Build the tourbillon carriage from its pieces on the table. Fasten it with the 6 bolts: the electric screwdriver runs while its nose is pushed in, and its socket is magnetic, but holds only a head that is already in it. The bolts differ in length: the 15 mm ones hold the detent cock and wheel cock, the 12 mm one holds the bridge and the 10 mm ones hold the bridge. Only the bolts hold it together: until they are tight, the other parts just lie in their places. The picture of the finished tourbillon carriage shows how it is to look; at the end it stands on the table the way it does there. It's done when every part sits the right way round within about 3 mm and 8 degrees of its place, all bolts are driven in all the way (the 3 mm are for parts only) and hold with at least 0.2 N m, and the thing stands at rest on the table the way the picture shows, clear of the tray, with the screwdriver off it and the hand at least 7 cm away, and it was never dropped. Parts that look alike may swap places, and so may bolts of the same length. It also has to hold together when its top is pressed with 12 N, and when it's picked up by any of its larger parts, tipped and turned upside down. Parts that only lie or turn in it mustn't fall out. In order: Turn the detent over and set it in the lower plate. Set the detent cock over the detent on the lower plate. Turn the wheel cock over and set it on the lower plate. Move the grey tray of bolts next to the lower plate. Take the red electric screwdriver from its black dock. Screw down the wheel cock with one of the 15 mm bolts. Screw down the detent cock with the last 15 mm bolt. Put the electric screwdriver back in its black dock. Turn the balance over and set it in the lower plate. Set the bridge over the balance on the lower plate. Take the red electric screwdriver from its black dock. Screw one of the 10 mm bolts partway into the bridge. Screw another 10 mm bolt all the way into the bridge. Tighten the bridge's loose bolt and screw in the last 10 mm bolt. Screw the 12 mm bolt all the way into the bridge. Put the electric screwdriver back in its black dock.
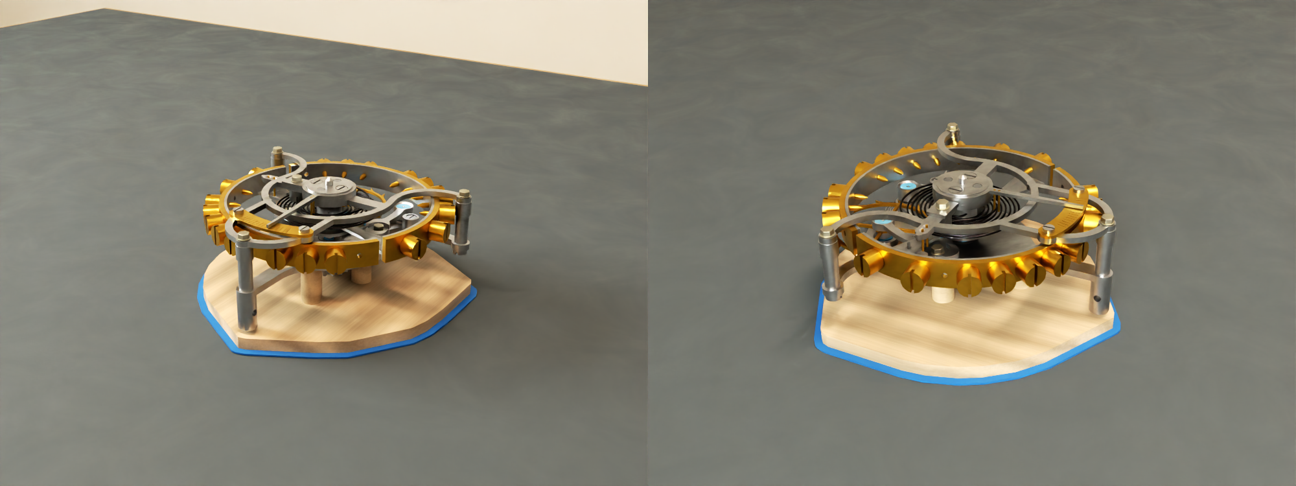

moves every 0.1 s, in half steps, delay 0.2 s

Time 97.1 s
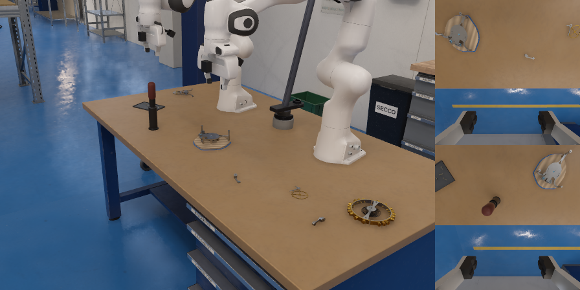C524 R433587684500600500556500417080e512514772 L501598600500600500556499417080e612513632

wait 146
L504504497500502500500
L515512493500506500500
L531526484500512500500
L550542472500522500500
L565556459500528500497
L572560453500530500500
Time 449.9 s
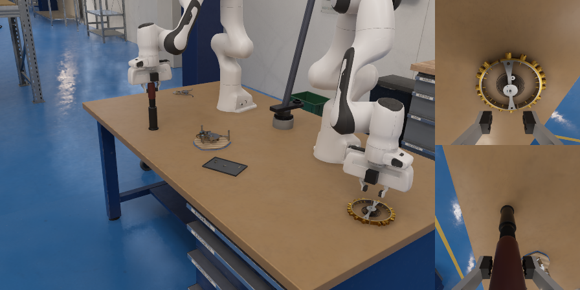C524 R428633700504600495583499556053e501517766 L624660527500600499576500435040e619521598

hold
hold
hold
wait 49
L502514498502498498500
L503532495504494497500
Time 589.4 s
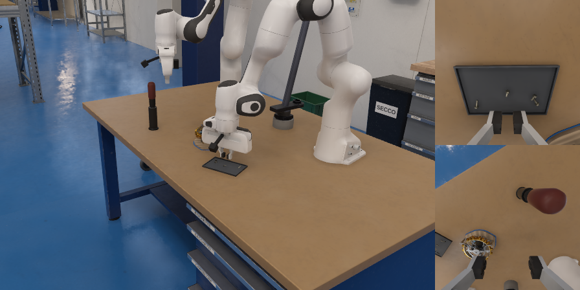C524 R442616692500600499490501600055e520514767 L512670605500600501415500552015e577527618

R447506533500518500500
R472522516500510500500
R493522504
hold
hold
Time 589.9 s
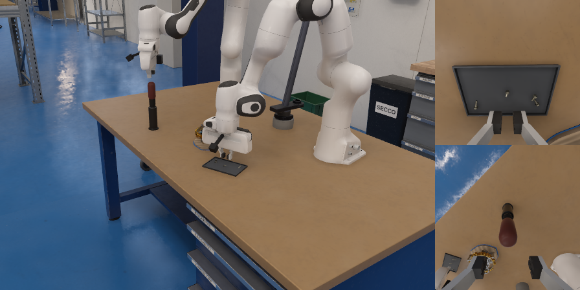C524 R428616700501600499509500600055e512515768 L512670605500600500415499552015e577527618

hold
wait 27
R500504500
R500516500
R500528500502500500500
R498530500
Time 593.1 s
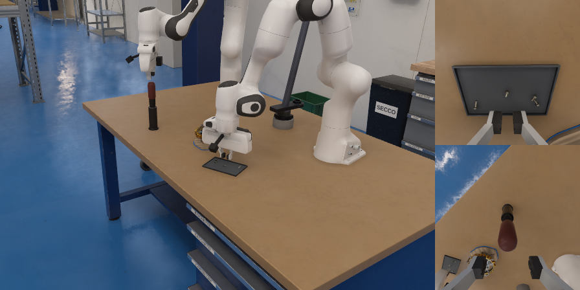C524 R428617700500600500509500600055e512515768 L512670605500600500415499552015e577527618

R498528500
R500530500
R500534500
R500536500
R500534500
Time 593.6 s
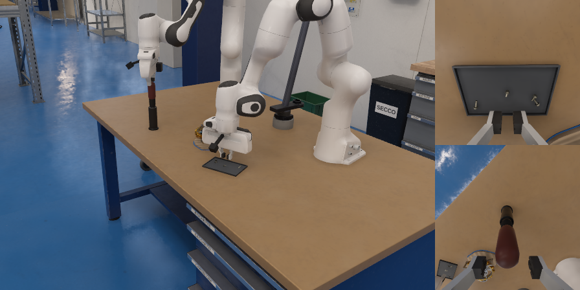C524 R428625700501600500509500600055e505516768 L512670605500600500415499552015e577527618

R502528500
R500520500
R500514500
R500510500500500502460
R500506500500500502460
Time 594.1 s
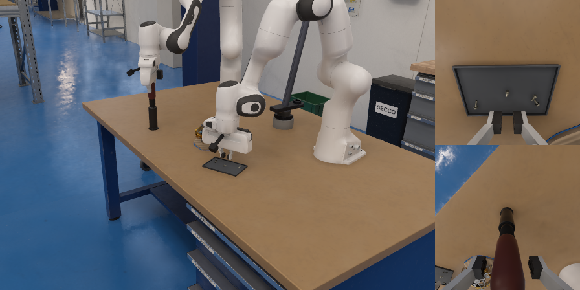C524 R428633700501600501509499600055e499517768 L512670605500600500415499552015e577527618

R500502500500500500460
R500500500500500500460
R500500500500500500490
R500500500500500500490
R500500500500500500490
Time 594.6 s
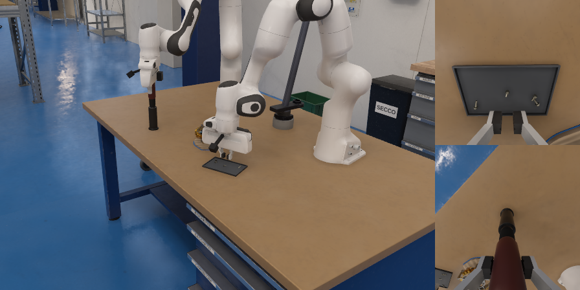C524 R428634700500600500509500600035e499517768 L512670605500600500415499552015e577527618

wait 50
L500500500500500500495
L500508498500508498500
L502518498500520498500
L503526495500526500506
L502524498498524500500
L500520500498516500500
L500514502
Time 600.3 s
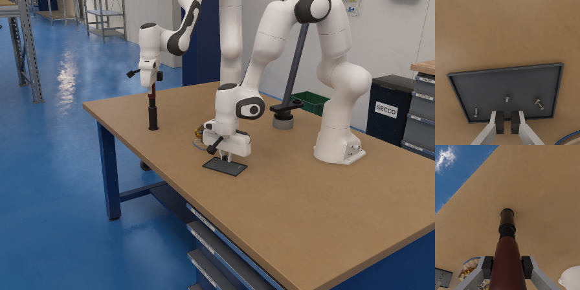C524 R428634700500600500509500600035e499517768 L512674605500600500423500563009e574530616

L502512500
L500508500
L500508500
hold
L500504500
